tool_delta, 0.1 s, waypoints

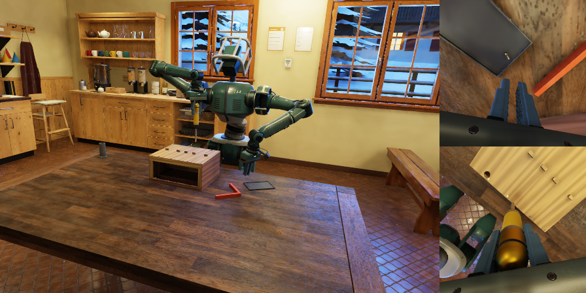R -123 252 1605, 1 100 0, -82 0 -58, 31. L 167 528 1402, -15 99 8, -72 -5 -70, 11. Base. Camera 1369, 1 27 96, 100 -5 0

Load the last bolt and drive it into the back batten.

R500500499500501500469 L514491511501511460500 B500500500
